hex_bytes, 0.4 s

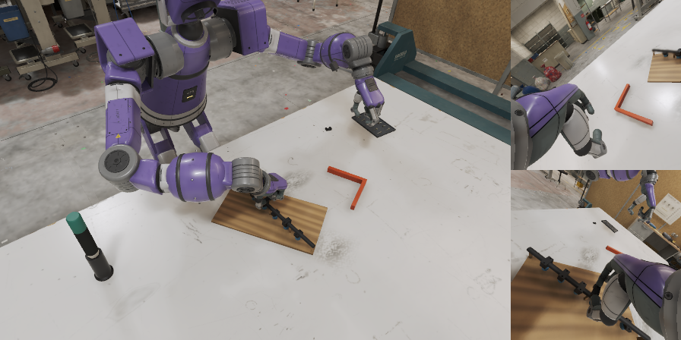R 41 767 668, -2 100 2, 71 0 71, 9, tips 17 30 106, 18 64 107, 7 45 63, -10 43 56. L 342 664 918, 0 100 0, -46 0 89, 20, tips 16 -23 106, 17 -71 107, 6 -44 74, -10 -41 66. Base. Camera 1596, 0 69 72, 100 -1 0

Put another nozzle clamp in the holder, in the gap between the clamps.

6F78778D48107F0901FFF800800800800800800800800800800800800800800800800800800CAF800800800800800800800800800800800800800800800
